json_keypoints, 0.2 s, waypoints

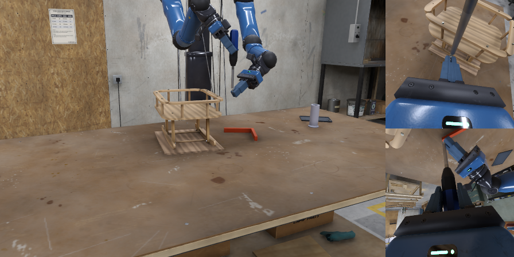R 723 -82 362, 31 54 -78, -87 50 0, 36. L 718 -66 191, 30 -77 -56, -93 -36 1, 2. Base. Camera 1982 -561 406, -94 23 -26, 24 97 0
{"right": {"points": [685.7, -147.1, 456.4, 747.4, -96.6, 362.4, 698.6, -68.4, 362.4]}, "left": {"points": [682.2, 26.3, 258.3, 707.7, -70.1, 190.6, 727.8, -62.2, 190.5]}, "base": [0.0, 0.0, 0.000]}

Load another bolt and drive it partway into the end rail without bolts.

{"right": {"points": [684.4, -146.5, 457.3, 730.7, -86.9, 363.4, 713.1, -76.8, 363.4]}, "left": {"points": [681.6, 25.5, 259.9, 707.8, -70.6, 192.3, 726.5, -63.4, 192.2]}, "base": [0.0, -0.1, -0.001]}
